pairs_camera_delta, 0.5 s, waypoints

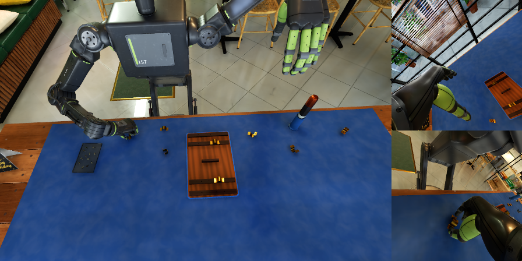R -318 16 950, 3 52 85, 67 -64 37, 21, tips 15 22 124, 15 71 125, 6 44 74, -10 40 66, -22 39 60. L 197 -180 446, 2 53 84, -4 -84 53, 96, tips 15 12 123, 21 -106 124, 4 -106 125, -13 -107 122, -28 -104 102. Base. Camera 824, -2 -53 -85

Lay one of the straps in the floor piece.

R: position x=+0 y=+1 z=+2 rotation rx=-0.1 ry=+0.0 rz=+0.0 grip=-10 thumb thumb_x=+0 thumb_y=+5 thumb_z=+0 index index_x=+0 index_y=-6 index_z=+0 middle middle_x=+0 middle_y=+0 middle_z=+0 ring ring_x=+1 ring_y=+0 ring_z=+0 little little_x=+0 little_y=+0 little_z=+0 | L: position x=+0 y=+1 z=+0 rotation rx=+0.0 ry=+0.0 rz=+0.1 | base forward=+0 left=+0 turn_left=+0.0
